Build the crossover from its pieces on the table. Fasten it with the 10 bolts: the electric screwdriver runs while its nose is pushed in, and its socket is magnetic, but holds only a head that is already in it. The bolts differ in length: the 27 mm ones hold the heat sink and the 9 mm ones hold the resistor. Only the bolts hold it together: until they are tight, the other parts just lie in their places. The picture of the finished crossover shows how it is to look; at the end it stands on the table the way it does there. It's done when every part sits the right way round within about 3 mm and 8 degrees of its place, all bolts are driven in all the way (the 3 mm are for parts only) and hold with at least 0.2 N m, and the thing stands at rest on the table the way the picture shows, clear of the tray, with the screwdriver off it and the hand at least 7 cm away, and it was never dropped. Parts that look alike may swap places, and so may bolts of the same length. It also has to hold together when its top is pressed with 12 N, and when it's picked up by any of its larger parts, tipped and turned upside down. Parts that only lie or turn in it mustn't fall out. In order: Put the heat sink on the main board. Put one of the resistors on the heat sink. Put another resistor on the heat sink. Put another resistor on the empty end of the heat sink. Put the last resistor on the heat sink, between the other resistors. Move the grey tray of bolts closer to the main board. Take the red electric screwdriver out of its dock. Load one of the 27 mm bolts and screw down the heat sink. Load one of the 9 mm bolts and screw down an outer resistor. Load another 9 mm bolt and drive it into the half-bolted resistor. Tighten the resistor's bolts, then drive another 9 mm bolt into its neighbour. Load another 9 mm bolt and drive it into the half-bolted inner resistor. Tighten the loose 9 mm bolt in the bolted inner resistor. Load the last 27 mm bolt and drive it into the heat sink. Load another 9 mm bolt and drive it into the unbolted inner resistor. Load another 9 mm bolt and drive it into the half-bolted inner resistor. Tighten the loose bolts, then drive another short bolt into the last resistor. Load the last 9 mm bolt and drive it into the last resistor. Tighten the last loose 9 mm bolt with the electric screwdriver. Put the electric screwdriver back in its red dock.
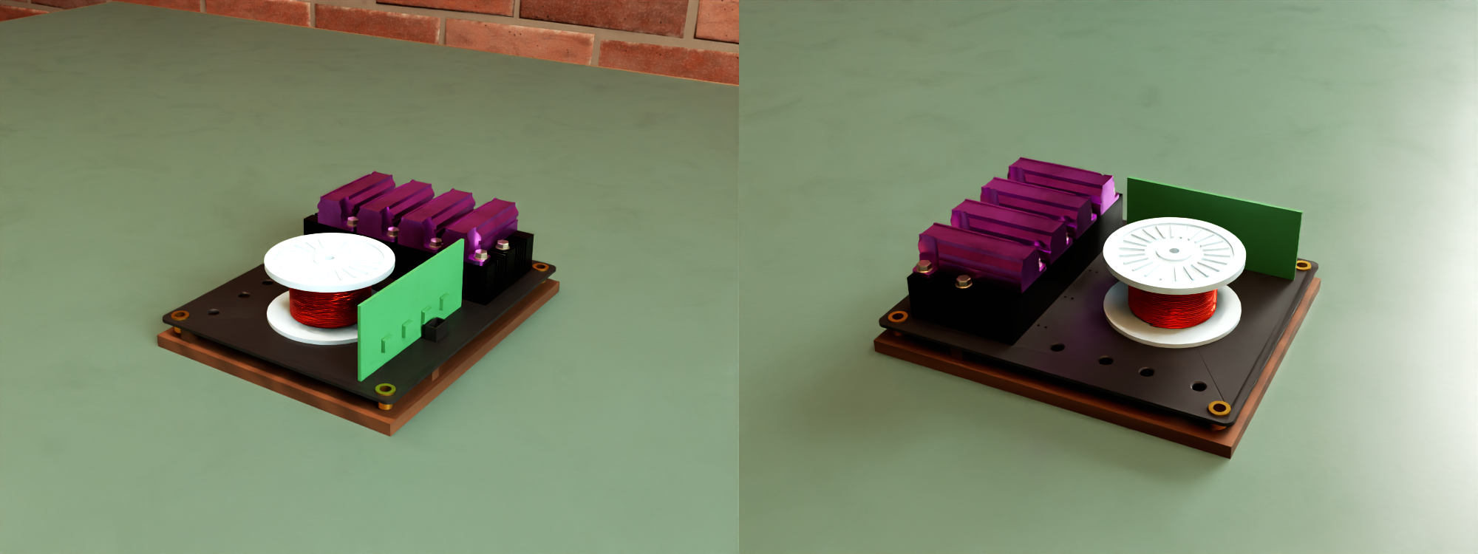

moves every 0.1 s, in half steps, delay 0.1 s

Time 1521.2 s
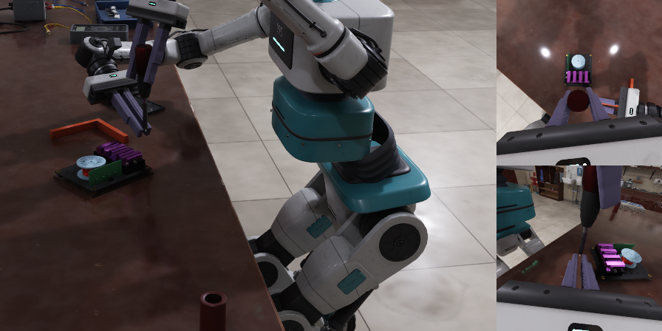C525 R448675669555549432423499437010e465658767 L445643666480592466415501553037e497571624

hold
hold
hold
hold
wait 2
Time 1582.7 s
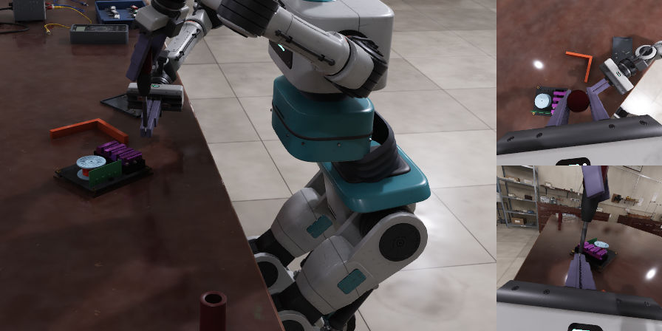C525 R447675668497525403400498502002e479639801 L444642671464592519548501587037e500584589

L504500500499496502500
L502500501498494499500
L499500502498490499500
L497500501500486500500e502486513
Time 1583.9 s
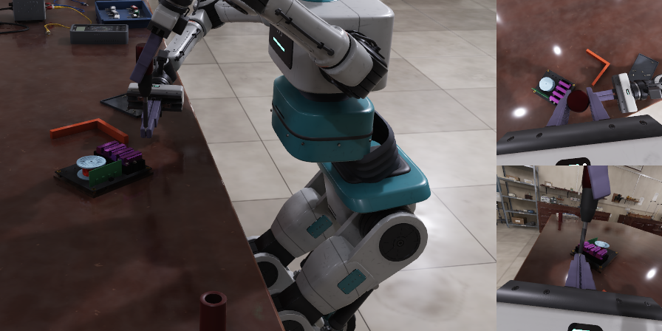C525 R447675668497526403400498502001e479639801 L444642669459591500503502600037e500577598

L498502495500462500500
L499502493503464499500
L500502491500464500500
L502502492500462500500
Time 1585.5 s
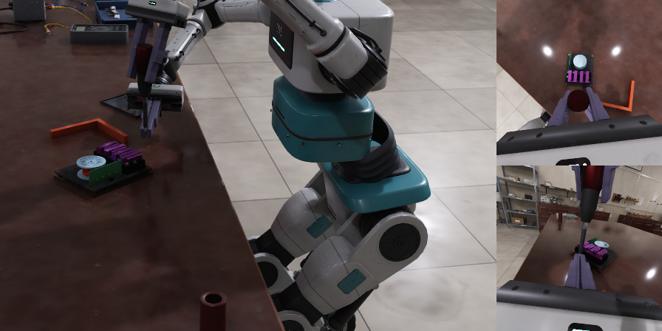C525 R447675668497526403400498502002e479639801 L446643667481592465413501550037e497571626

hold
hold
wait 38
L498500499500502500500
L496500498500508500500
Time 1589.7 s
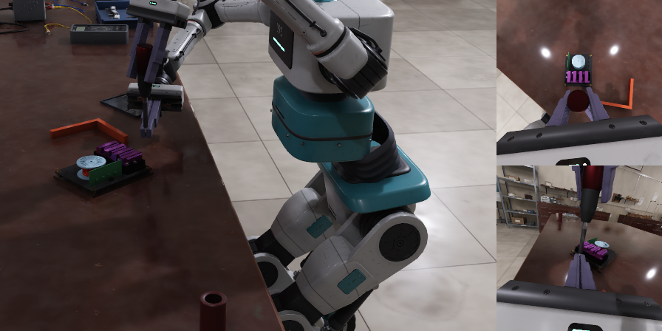C525 R447675668497526403400498502002e479639801 L445643667479592465415501553037e498571625

L496500498500512500500
R502498501 L499500497498516499500e506494489
L500500500498522499500
L501500503497526501500
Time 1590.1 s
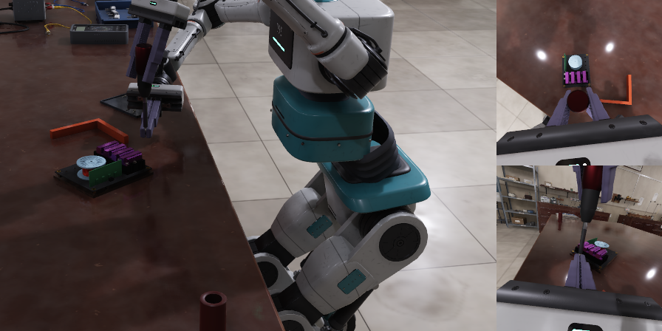C525 R447675668497525403400498502002e479639801 L445642667476592468422501562037e498570623

L499500506497530501500
L496500507498536499500
L494500506499538497500
L493500505501536498500
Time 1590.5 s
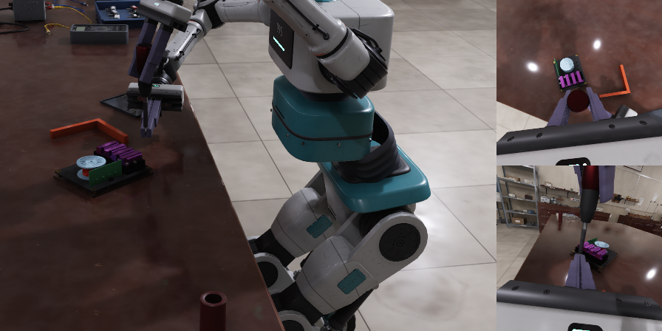C525 R447675668497525403400498502002e479639801 L445643668468591475442502582037e499570616

L494500503500536500500
L495498504500538500500e508504465
L498498504500538500500
L500498504499538502500
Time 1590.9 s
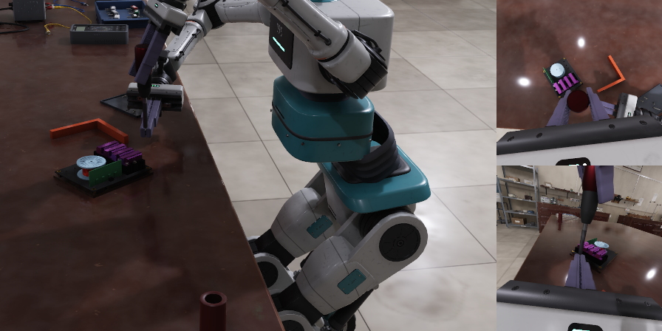C525 R447675668497525403400498502001e479639801 L444643668463592485465501594037e500572610

L501498507499538502500
L501498507500536500500
L500498509500536500500
L500498509500538500500
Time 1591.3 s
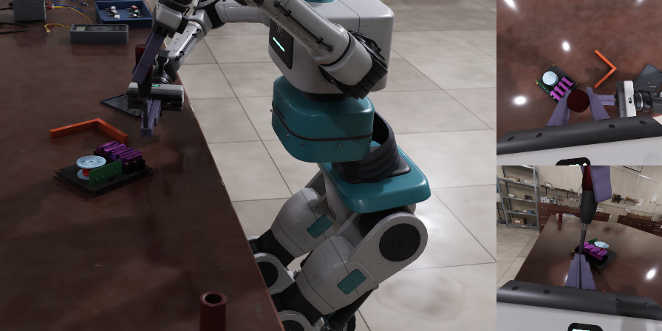C525 R447675668497525403400498502001e479639801 L444643669459591497497502600037e500575601

L499498506500538500500
L500498504501538498500
L502498505500538500500e504516472
L503498506502536501500
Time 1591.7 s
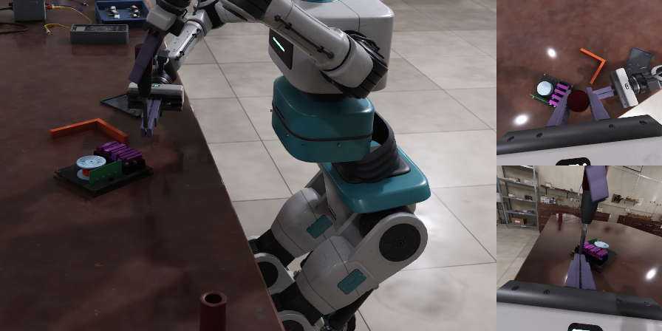C525 R447675668497525403400498502002e479639801 L444643670461592508523502597037e500579595

L503496506500536500500
L502498505500538500500
L502498505500528500500
L500498500502506501500
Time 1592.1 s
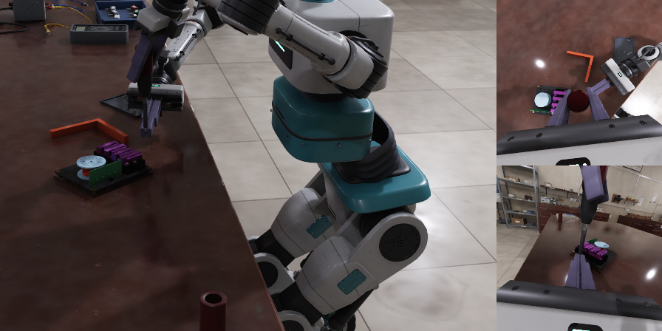C525 R447675668497525403400498502002e479639801 L444643671464591518549502587037e500584590

L500498500502492501500
hold
L500498500500498500500
hold
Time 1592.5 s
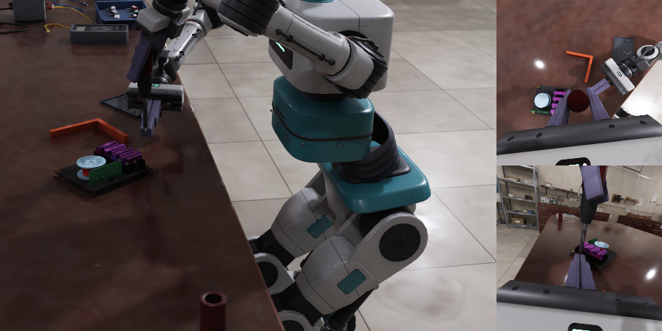C525 R447675668497525403400498502002e479639801 L444643671463591518547502588037e500584589

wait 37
R500502500500500500515
R500502500500500500508
hold
R500500500
hold
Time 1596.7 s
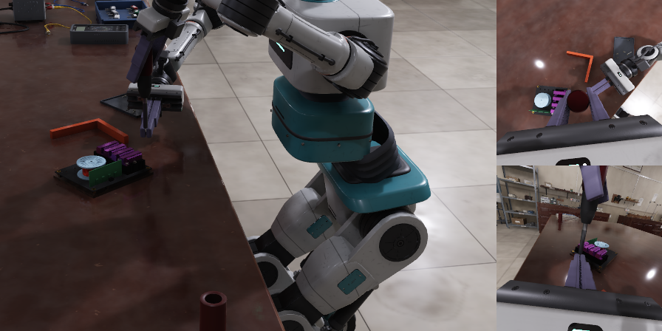C525 R447675668497525403400498502010e479640801 L444643671463591518547502588037e500584589

hold
hold
L500498500
hold
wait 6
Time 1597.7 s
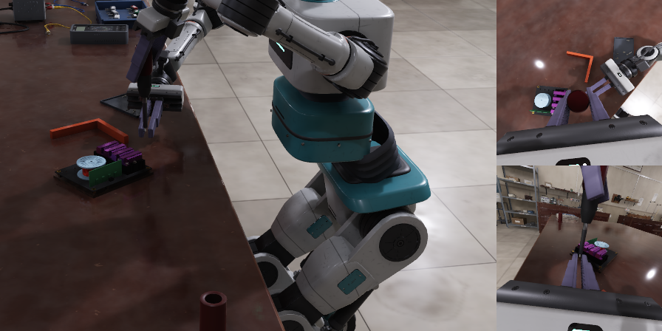C525 R447675668497525403400498502010e479640801 L444643671463591518547502588037e500584589

hold
hold
hold
hold
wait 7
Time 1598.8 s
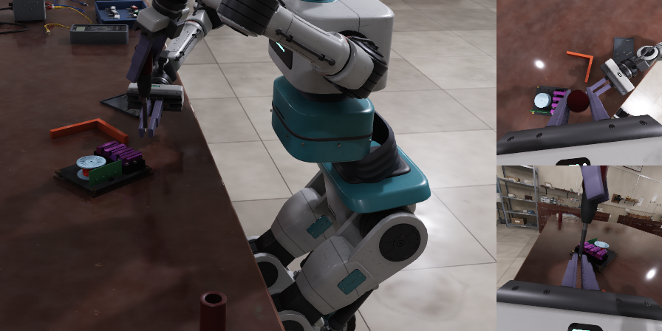C525 R447675668497525403400498502010e479640801 L444643671463591518547502588037e500584589

hold
hold
hold
hold
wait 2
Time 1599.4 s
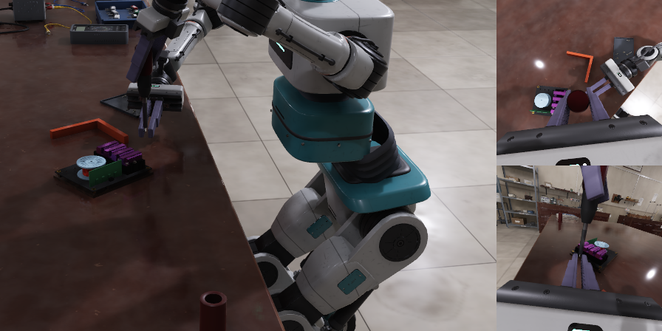C525 R447675668497525403400498502010e479640801 L444643671463591518547502588037e500584589

hold
hold
hold
hold
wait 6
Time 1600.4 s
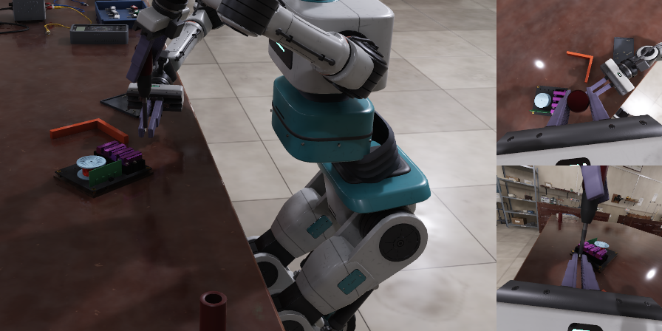C525 R447675668497525403400498502010e479640801 L444643671463591518547502588037e500584589

hold
hold
hold
hold
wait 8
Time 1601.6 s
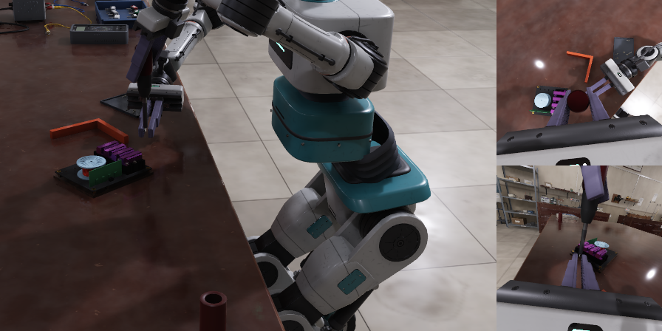C525 R447675668497525403400498502010e479640801 L444643671463591518547502588037e500584589

hold
hold
hold
hold
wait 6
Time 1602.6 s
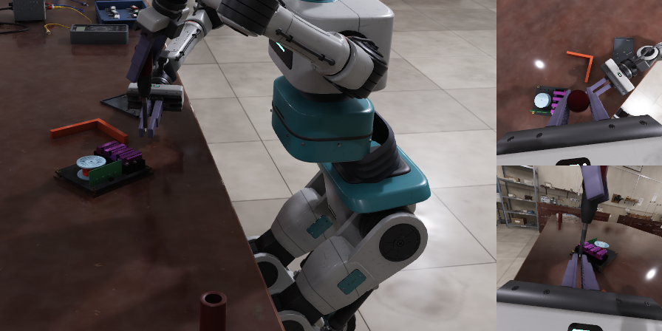C525 R447675668497525403400498502010e479640801 L444643671463591518547502588037e500584589

hold
hold
hold
hold
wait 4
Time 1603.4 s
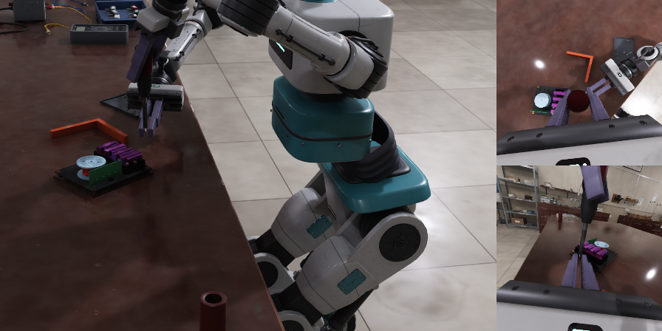C525 R447675668497525403400498502010e479640801 L444643671463591518547502588037e500584589

hold
hold
hold
hold
hold
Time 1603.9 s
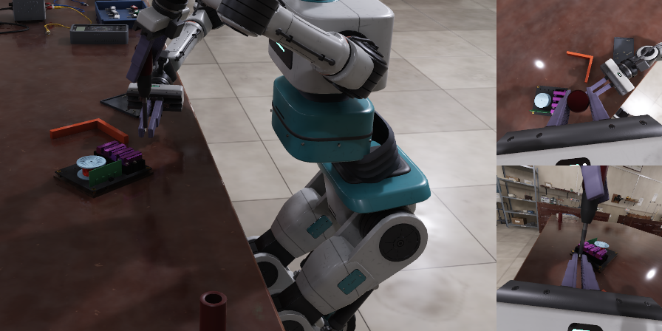C525 R447675668497525403400498502010e479640801 L444643671463591518547502588037e500584589

hold
hold
hold
hold
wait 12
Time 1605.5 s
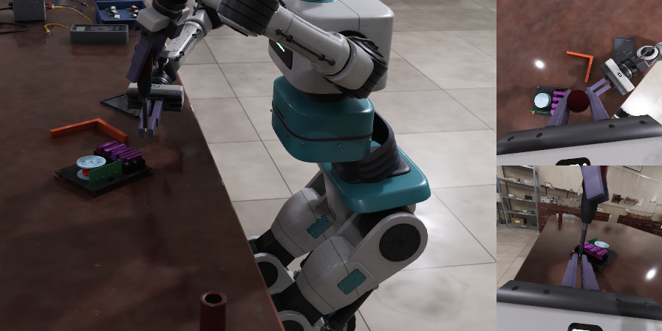C525 R447675668497525403400498502010e479640801 L444643671463591518547502588037e500584589

hold
hold
hold
hold
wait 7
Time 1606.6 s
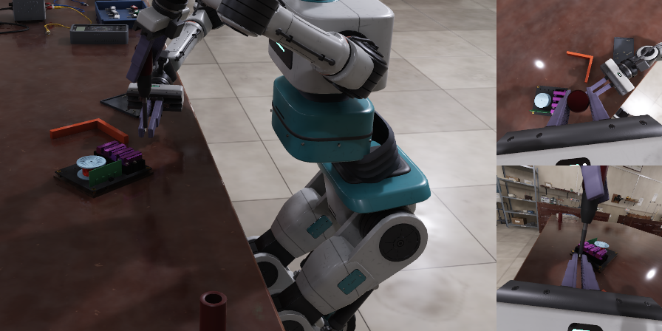C525 R447675668497525403400498502010e479640801 L444643671463591518547502588037e500584589

hold
hold
hold
hold
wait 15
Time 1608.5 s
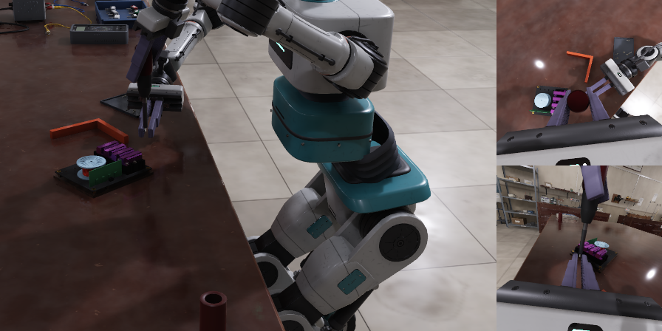C525 R447675668497525403400498502010e479640801 L444643671463591518547502588037e500584589

hold
hold
hold
hold
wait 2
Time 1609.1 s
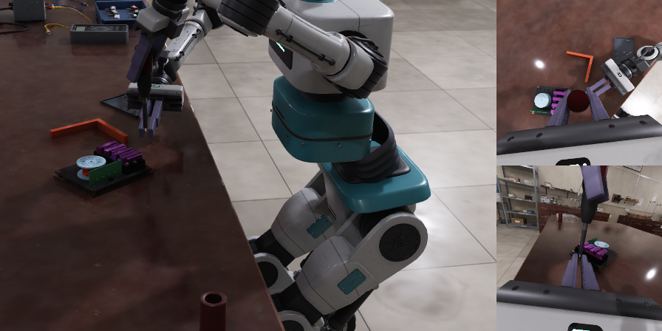C525 R447675668497525403400498502010e479640801 L444643671463591518547502588037e500584589

hold
hold
hold
hold
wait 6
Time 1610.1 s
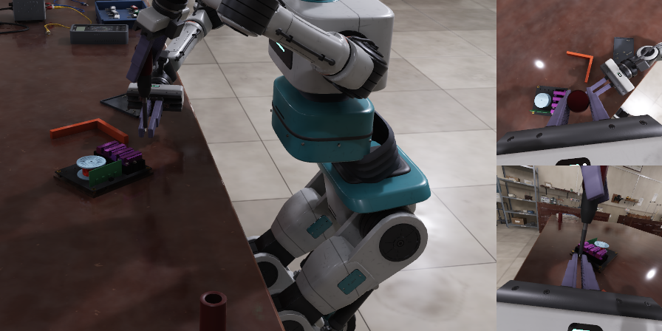C525 R447675668497525403400498502010e479640801 L444643671463591518547502588037e500584589

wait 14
R500498504 L500492500
R500498512 L500482500
R503494524 L493472487500494500500
R503488536e521480523 L486468467498486499500
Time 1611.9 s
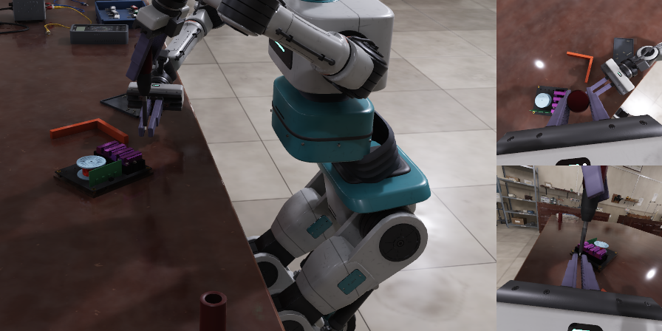C525 R447675669497525403400498502010e480639802 L444641671463591518547501588037e500584589

R503476545 L475480443500476500500
R503466549 L463500422500468500500
R503462545 L466526429500472500500e513508480
R503464536 L478542453499482502500
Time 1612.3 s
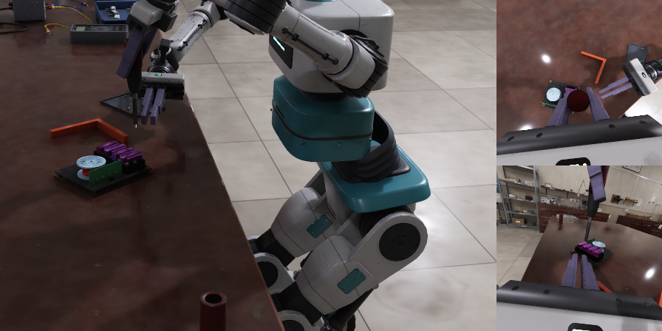C525 R448670679497525403400498503010e486634808 L438638659461592511531501595037e503583586

R503474527 L489540478499490502500
R502484517 L496528491
R500492509 L499514497
hold
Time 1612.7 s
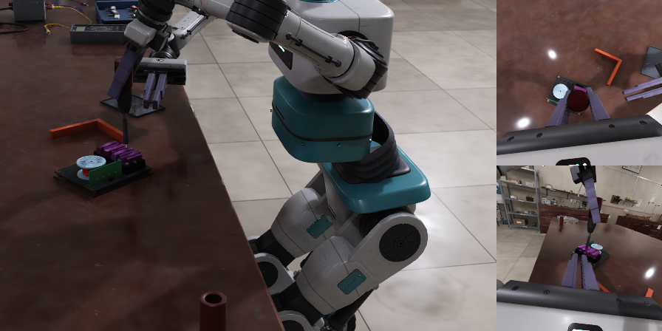C525 R448664685497525403400498503010e491630812 L435646653460591507522502598037e504585584

hold
L502498501
hold
hold
hold
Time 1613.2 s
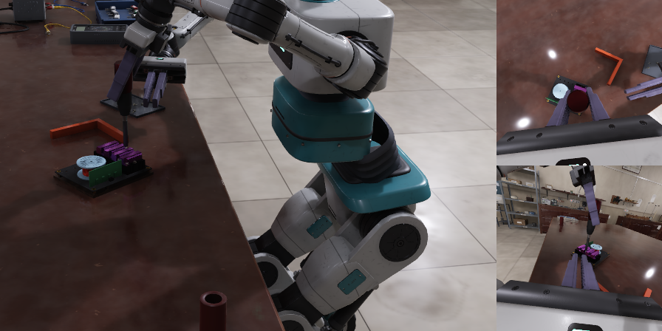C525 R448664685497525403400498502010e491630812 L435647653460591507522502597037e503586584

hold
hold
hold
hold
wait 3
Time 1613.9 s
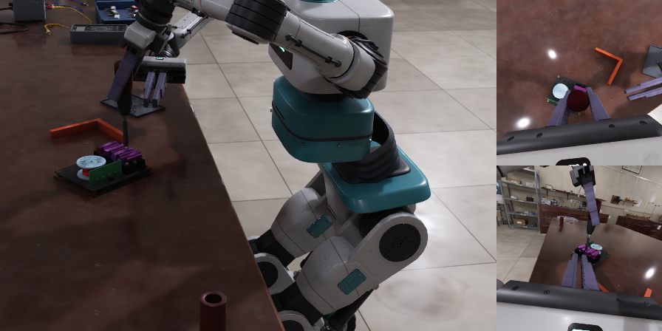C525 R448664685497525403400498502010e491630812 L435647653460591507522502597037e503586584

hold
hold
hold
hold
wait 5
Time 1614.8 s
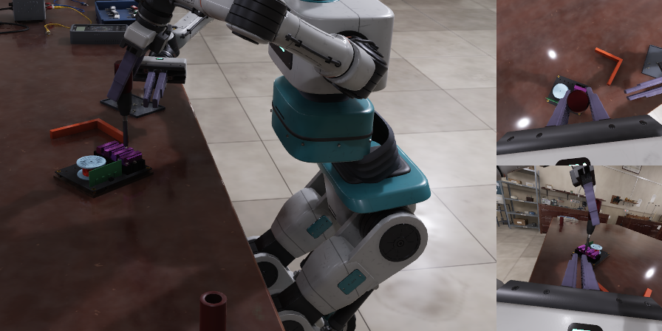C525 R448664685497525403400498502010e491630812 L435647653460591507522502597037e503586584

hold
hold
hold
hold
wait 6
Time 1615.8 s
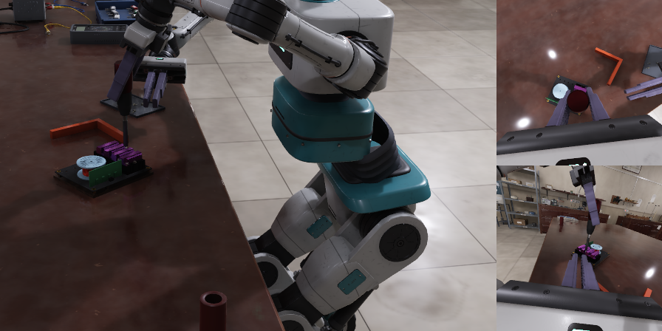C525 R448664685497525403400498502010e491630812 L435647653460591507522502597037e503586584

hold
hold
hold
hold
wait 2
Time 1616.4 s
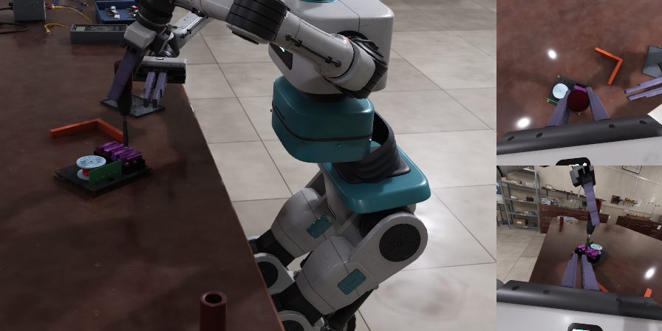C525 R448664685497525403400498502010e491630812 L435647653460591507522502597037e503586584

hold
hold
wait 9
L500502500
L503504499
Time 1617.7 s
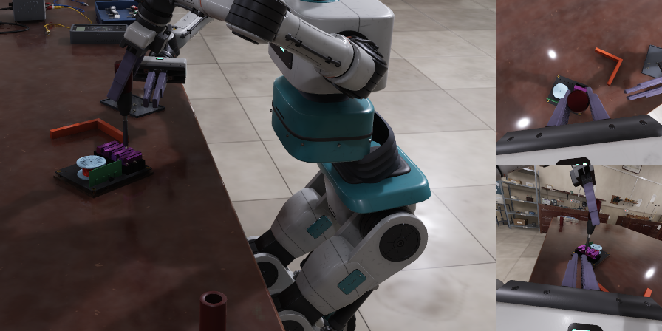C525 R448664685497525403400498502010e491630812 L435647653460591507522502597037e503586584

L503504499
L501502498
L500502500
hold
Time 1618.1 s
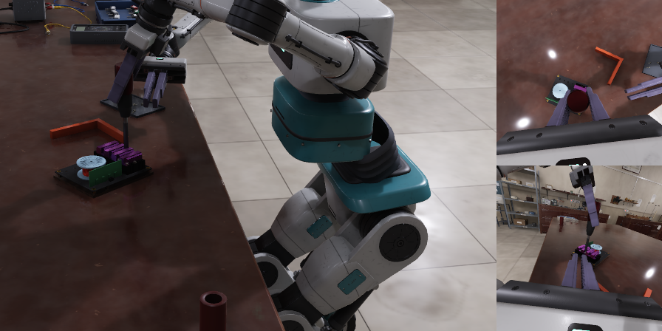C525 R448664685497525403400498502010e491630812 L435648652460591507522502598037e503586583

L500500500
L501500498
L503498499
L502498501
L498498504
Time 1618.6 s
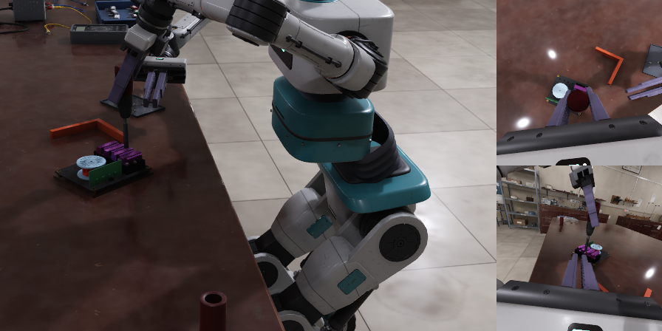C525 R448664685497525403400498502010e491630812 L436648652460591507522502597037e503586583

L496498503
L496498498
L500498496
L504500497
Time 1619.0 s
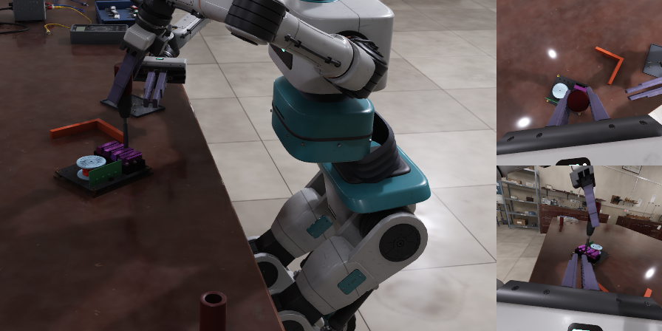C525 R448664685497525403400498502010e491630812 L435648652460592507522502597037e503586583

L506500501
L503500504
L497500505
L495500502
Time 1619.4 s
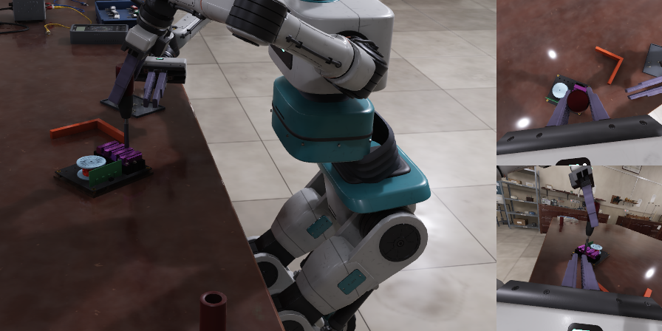C525 R448664685497525403400498502010e491630812 L436648652460591507522502597037e503586583

L496498498
L501498494
L505498496
L506500501
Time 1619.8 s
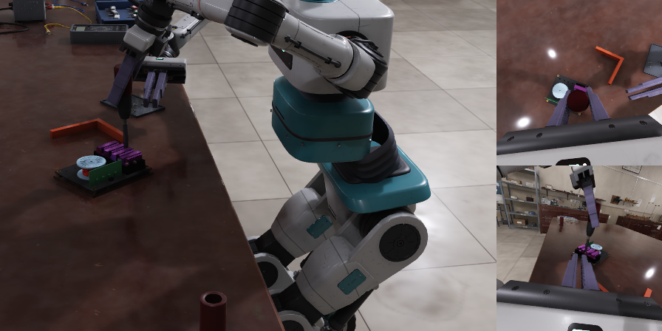C525 R448664685497525403400498502010e491630812 L435649652460592508522502597037e503587583

L503500504
L499500502
L498502499
hold
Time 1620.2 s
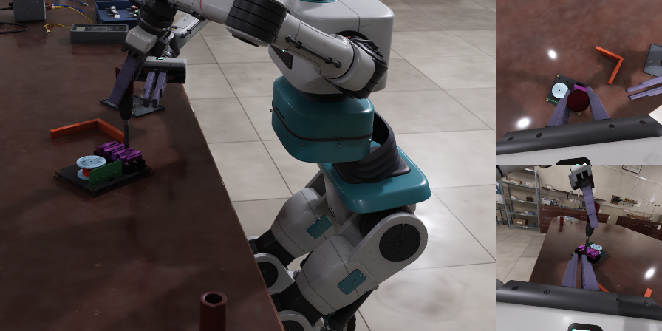C525 R448664685497525403400498502010e491630812 L436649652460591507522502597037e503587583

hold
hold
hold
hold
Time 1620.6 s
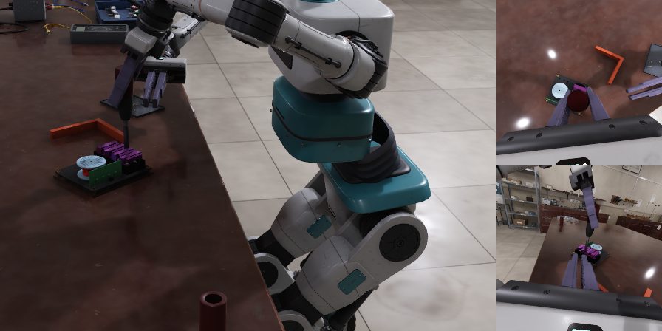C525 R448664685497525403400498502010e491630812 L436649652460591508522502597037e503587583

hold
hold
hold
hold
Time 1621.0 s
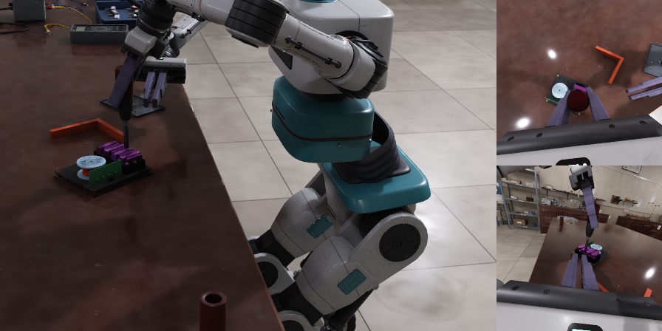C525 R448664685497525403400498502010e491630812 L436649652460591508522502597037e503587583

hold
hold
hold
hold
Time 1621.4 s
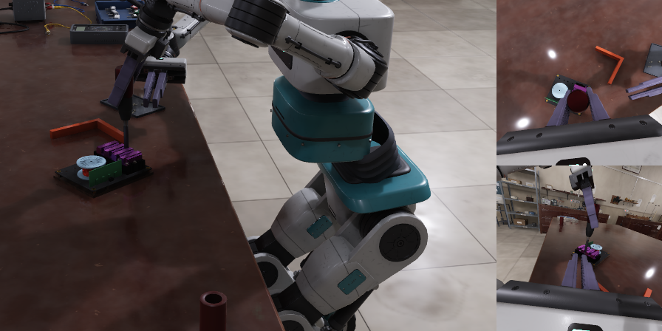C525 R448664685497525403400498502010e491630812 L436649652460591508522502597037e503587583

hold
hold
hold
hold
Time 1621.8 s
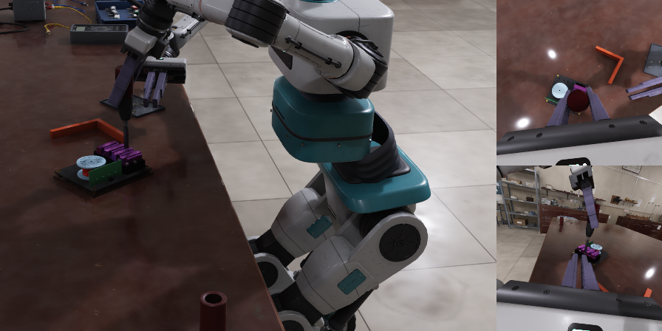C525 R448664685497525403400498502010e491630812 L436649652460591508522502597037e503587583

hold
hold
hold
hold
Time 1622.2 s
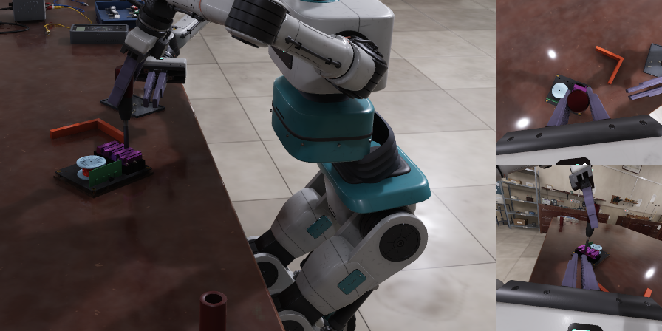C525 R448664685497525403400498502010e491630812 L436649652460591508522502597037e503587583

hold
hold
hold
hold
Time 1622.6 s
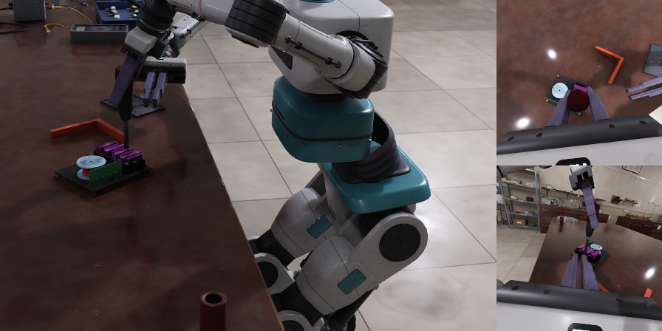C525 R448664685497525403400498502010e491630812 L436649652460591508522502597037e503587583

hold
hold
hold
hold
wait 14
